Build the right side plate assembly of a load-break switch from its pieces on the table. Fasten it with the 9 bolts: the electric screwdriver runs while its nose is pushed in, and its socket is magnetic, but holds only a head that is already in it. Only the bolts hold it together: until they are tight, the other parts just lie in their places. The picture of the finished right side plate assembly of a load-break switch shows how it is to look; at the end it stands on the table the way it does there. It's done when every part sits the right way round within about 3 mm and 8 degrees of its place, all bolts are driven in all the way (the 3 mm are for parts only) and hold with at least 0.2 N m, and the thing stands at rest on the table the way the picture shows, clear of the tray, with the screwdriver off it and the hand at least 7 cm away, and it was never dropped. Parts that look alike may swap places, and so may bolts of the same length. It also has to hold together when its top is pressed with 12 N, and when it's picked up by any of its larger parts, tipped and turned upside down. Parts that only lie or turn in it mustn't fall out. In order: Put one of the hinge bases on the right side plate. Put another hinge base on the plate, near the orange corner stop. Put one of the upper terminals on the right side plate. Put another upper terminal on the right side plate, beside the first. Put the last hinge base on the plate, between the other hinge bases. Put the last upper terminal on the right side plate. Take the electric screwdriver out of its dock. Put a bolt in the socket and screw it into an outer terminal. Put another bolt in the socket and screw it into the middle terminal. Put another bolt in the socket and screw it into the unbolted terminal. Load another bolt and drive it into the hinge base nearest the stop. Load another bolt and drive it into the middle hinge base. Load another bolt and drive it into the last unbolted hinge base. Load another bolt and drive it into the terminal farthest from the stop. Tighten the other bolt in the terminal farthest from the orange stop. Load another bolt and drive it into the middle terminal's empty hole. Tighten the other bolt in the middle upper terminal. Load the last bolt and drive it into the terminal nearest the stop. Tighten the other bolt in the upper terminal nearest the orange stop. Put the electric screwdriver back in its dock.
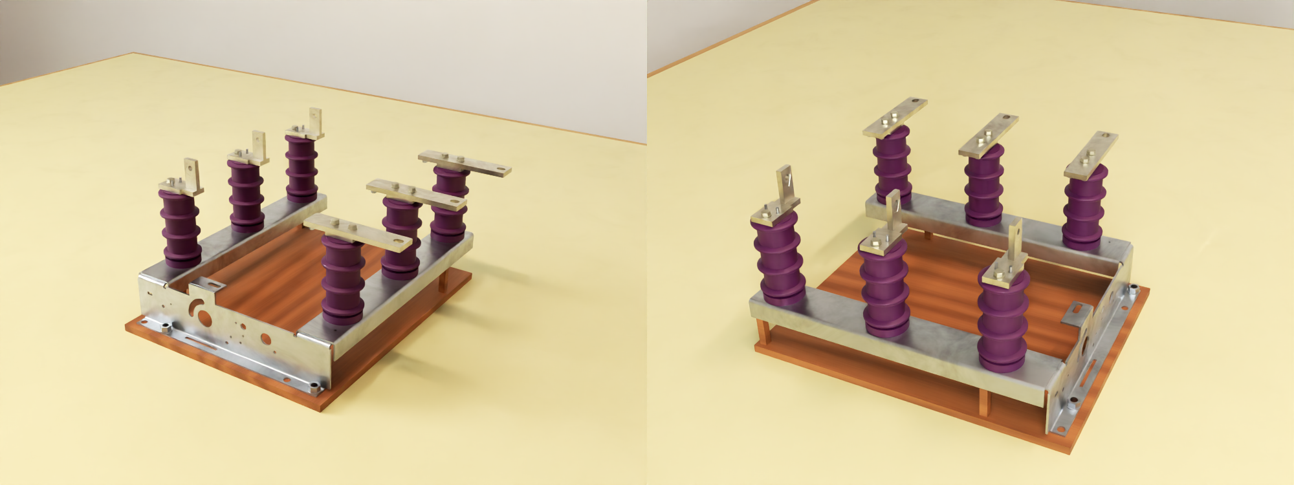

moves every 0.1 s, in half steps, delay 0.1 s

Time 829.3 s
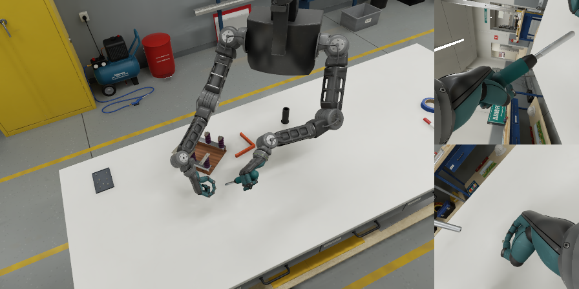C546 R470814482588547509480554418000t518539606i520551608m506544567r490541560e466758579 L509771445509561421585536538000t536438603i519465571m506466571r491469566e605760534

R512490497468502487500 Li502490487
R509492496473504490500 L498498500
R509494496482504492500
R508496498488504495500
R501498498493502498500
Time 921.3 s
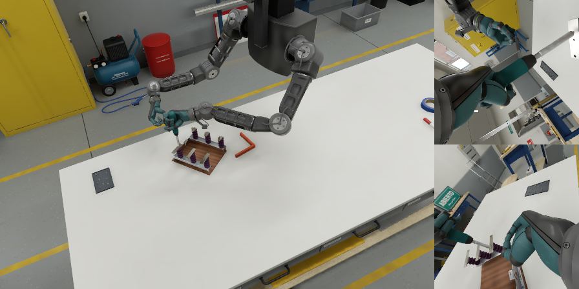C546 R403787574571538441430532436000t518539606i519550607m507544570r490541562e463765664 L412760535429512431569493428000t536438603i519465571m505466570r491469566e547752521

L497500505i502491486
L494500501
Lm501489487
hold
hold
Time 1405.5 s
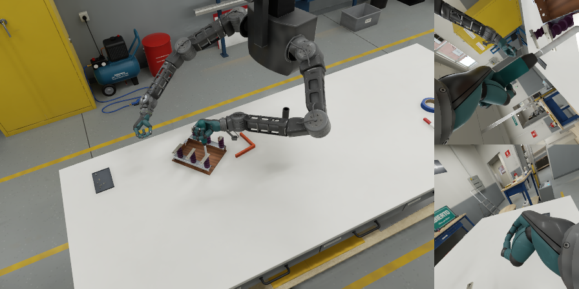C546 R382790551546546424415499447000t518539606i519551607m507543570r490541562e435727657 L448759516428505431569497428000t536437603i520465571m506466571r491469565e581733499

L498500500m499489485
hold
hold
hold
Lr499490490
hold
Lm500489485
hold
hold
hold
hold
hold
hold
hold
hold
Lm501489485
hold
hold
hold
Lr499489491
Lm500489485
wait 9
Lm499489485
hold
hold
hold
hold
Lr500490490
L500500500m500489485
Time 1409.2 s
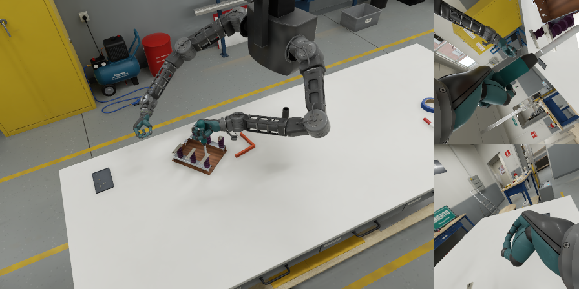C546 R382790551546546424415499447000t518539606i519551607m507543570r490541562e435727657 L447759516428506431569497428000t536437603i520465571m505466571r491469565e580733499

L501500498
L503500497
L505500497
L505500497
Lm500489485
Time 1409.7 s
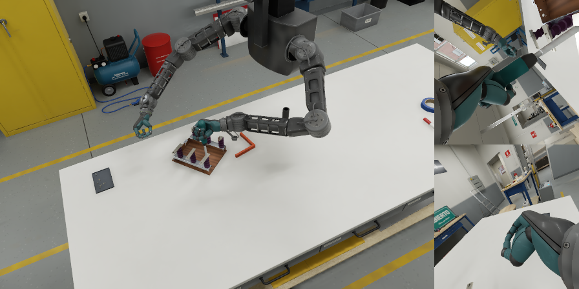C546 R382790551546546424415499447000t518539606i519551607m507543570r490541562e435727657 L448759515428506431569498428000t536437603i520465571m505466571r491469564e581733499

hold
Lr499489491
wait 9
Lr498490491
hold
hold
hold
hold
hold
Lr499489491
hold
Lr500489491
hold
hold
hold
hold
hold
Lm501489485
hold
hold
hold
Lm500489485
hold
hold
Lr498490490
hold
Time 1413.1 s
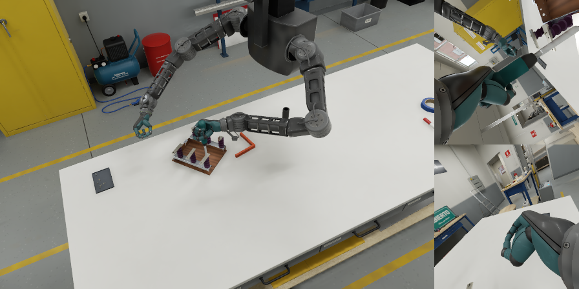C546 R382790551546546424415499447000t518539606i519551607m507543570r490541562e435727657 L448759515428506431569498428000t536437603i520465571m506466571r491469564e581733499

Lm499489485
hold
L500500500r499489491
L496500501
hold
L498502500
L500504500
Lm500489485
L500506500r500489491
L500506500
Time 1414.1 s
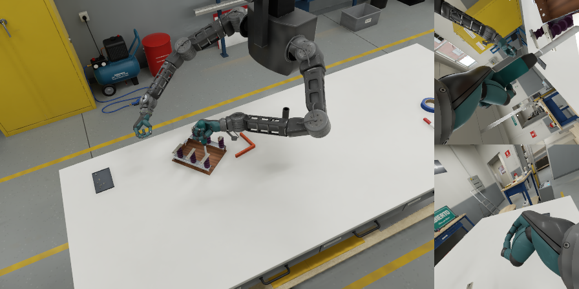C546 R381790551546546424415499447000t518539606i519551607m507543570r490541562e435727657 L448760515428506431569498428000t536437603i520465571m505466571r491469565e581733499

L500506500
L500508500
hold
hold
hold
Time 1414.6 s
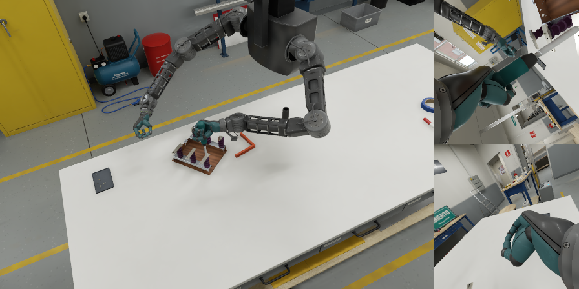C546 R381790551546546424415499447000t518539606i519551607m507543570r490541562e435727657 L448760515428507431569498428000t536437603i520465571m505466571r491469565e581734499

hold
Lm501489485r499490490
hold
hold
hold
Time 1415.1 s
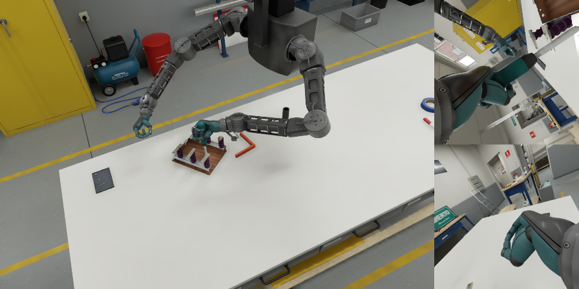C546 R382790551546546424415499447000t518539606i519551607m507543570r490541562e435727657 L448760515428507431569498428000t536437603i520465571m506466571r491469564e581733499

hold
Lm500489485
hold
hold
hold
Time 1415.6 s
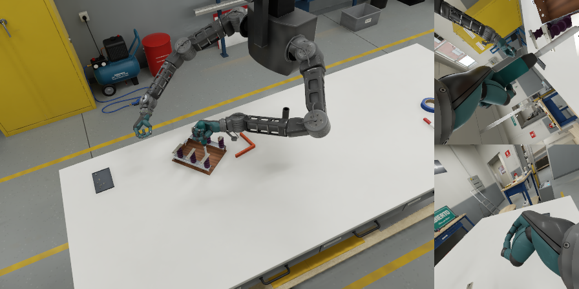C546 R381790551546546424415499447000t518539606i519551607m507543570r490541562e435727657 L448760515428507431569498428000t536437603i520465571m506466571r491469564e581733499

hold
hold
hold
hold
hold
